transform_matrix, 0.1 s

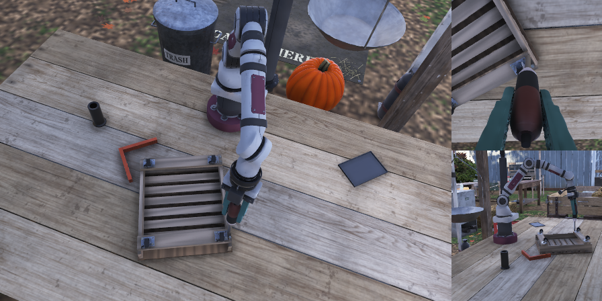R 462 155 197, 19 -3 -98, 15 99 0, 30. Camera 806 200 986, -54 -13 -83, -33 94 7
matrix: -0.970 0.154 0.186 0.462 0.152 0.988 -0.029 0.155 -0.188 0.000 -0.982 0.197; gripper: 0.030

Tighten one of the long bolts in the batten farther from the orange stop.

matrix: -0.971 0.156 0.182 0.462 0.153 0.988 -0.031 0.155 -0.185 -0.002 -0.983 0.194; gripper: 0.000
